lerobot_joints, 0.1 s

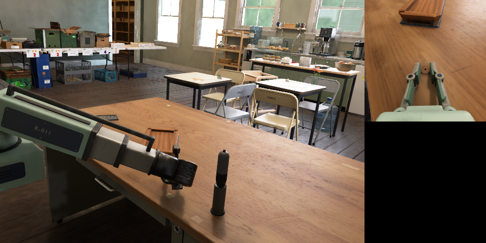R joints 42 71 70 72 57 -88 68, 571 -218 18, 45 72 -53, 85 -52 0, 21. Torso joints 610. Base. Camera -144 -962 578, 68 67 -31, 71 -70 6
{"j1.pos": 42.3, "j2.pos": 70.6, "j3.pos": 70.4, "j4.pos": 71.6, "j5.pos": 56.5, "j6.pos": -88.5, "j7.pos": 68.0, "grip.pos": 22, "t1.pos": 610.0, "forward.pos": 0.0, "left.pos": 0.0, "turn_left.pos": 0.0}

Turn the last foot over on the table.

{"j1.pos": 41.1, "j2.pos": 72.2, "j3.pos": 66.4, "j4.pos": 67.6, "j5.pos": 51.8, "j6.pos": -86.6, "j7.pos": 70.2, "grip.pos": 20, "t1.pos": 610.0, "forward.pos": 0.0, "left.pos": 0.0, "turn_left.pos": 0.0}
